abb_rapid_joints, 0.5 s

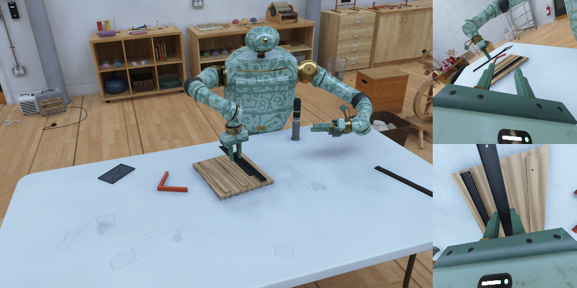R joints 116 22 -109 66 -103 98 -14, 639 -163 122, -2 2 -100, 42 -91 -3, 24. L joints 46 60 -37 96 -49 79 -151, 496 202 173, 0 -100 -1, -77 1 -64, 43. Torso joints 202. Base. Camera 2011 -198 893, -89 -3 -46, 0 100 -5
T_ROB_R: MoveAbsJ [115.7,21.9,-108.6,65.6,-102.7,97.6,-14.4], vmax, fine, tool0;
T_ROB_R: g_MoveTo 23.8;
T_ROB_L: MoveAbsJ [46.2,59.7,-37.3,96.5,-48.8,78.6,-150.7], vmax, fine, tool0;
T_ROB_L: g_MoveTo 43.1;
Set_torso [201.7];
Set_base [0.0,0.0,0.0];

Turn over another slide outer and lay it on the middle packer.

T_ROB_R: MoveAbsJ [114.2,27.2,-108.7,75.5,-104.9,93.4,-8.2], vmax, fine, tool0;
T_ROB_R: g_MoveTo 1.2;
T_ROB_L: MoveAbsJ [46.1,59.7,-37.2,96.5,-48.7,78.5,-150.8], vmax, fine, tool0;
